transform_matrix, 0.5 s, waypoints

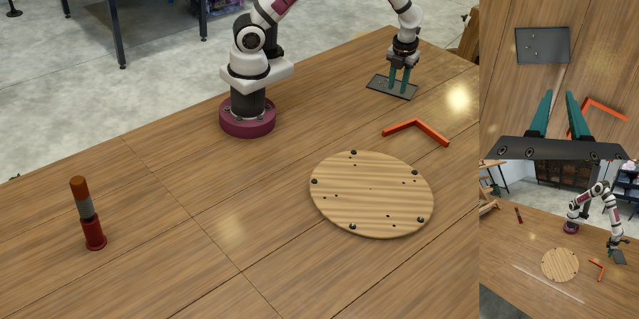R 217 401 81, -4 17 -99, 97 24 0, 26. Camera 895 -709 867, -59 45 -67, 60 80 1
matrix: -0.234 0.972 -0.036 0.217 0.957 0.237 0.166 0.401 0.170 0.005 -0.985 0.081; gripper: 0.026

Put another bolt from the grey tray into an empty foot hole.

matrix: -0.359 0.933 0.020 0.138 0.931 0.360 -0.058 0.471 -0.061 -0.002 -0.998 0.053
